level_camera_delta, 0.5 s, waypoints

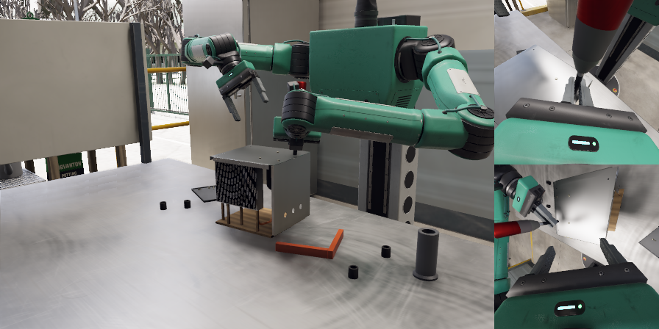R 5 140 1248, 38 81 -44, -78 54 32, 90. L 120 222 1127, 6 51 86, 99 7 -11, 9. Camera 438, -1 24 97, 100 3 0

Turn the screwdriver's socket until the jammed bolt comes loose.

R499500500 L499500501500500500491
